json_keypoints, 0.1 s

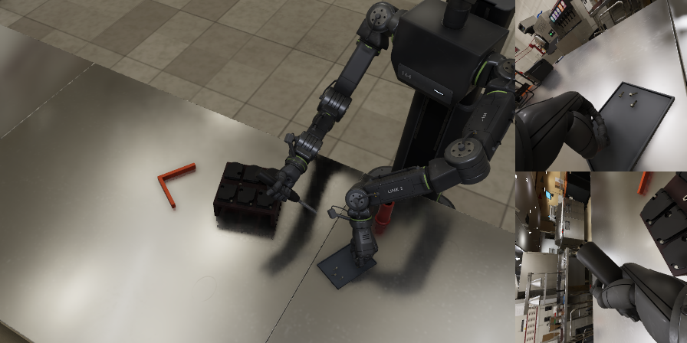R 733 -46 225, 73 64 25, 62 -45 -64, 0, tips 30 55 86, 16 30 60, 5 28 59, -7 25 56, -18 25 53. L 619 166 13, 7 -5 -100, -48 -88 1, 0, tips 15 -34 90, 16 -44 91, 5 -37 57, -8 -35 51, -17 -33 46. Base. Camera 1361 515 1326, -45 -46 -76, -71 71 0
{"right": {"points": [645.6, -122.6, 194.7, 726.5, -41.2, 231.0, 738.9, -50.2, 218.2], "thumb": [30.4, 54.9, 85.6], "index": [16.4, 29.7, 59.6], "middle": [4.6, 28.4, 59.4], "ring": [-7.4, 24.9, 56.2], "little": [-18.1, 24.6, 53.4]}, "left": {"points": [610.5, 171.6, 133.0, 614.4, 157.2, 13.6, 624.0, 174.8, 13.4], "thumb": [14.9, -33.8, 90.3], "index": [15.8, -44.5, 91.5], "middle": [5.0, -37.2, 56.8], "ring": [-8.1, -35.1, 51.1], "little": [-17.5, -33.4, 45.9]}, "base": [0.0, 0.0, 0.000]}

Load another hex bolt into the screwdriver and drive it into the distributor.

{"right": {"points": [645.4, -122.5, 196.3, 726.4, -41.0, 232.2, 738.7, -50.0, 219.3], "thumb": [28.3, 59.3, 83.2], "index": [17.5, 36.7, 45.6], "middle": [4.3, 37.5, 47.7], "ring": [-8.7, 36.7, 44.1], "little": [-18.7, 34.6, 38.3]}, "left": {"points": [596.5, 167.7, 133.0, 603.1, 154.4, 13.5, 608.9, 173.5, 13.4], "thumb": [15.1, -34.7, 88.8], "index": [16.8, -41.5, 89.5], "middle": [5.0, -37.4, 56.3], "ring": [-8.2, -35.1, 51.2], "little": [-18.0, -33.6, 45.6]}, "base": [0.1, 0.0, 0.000]}
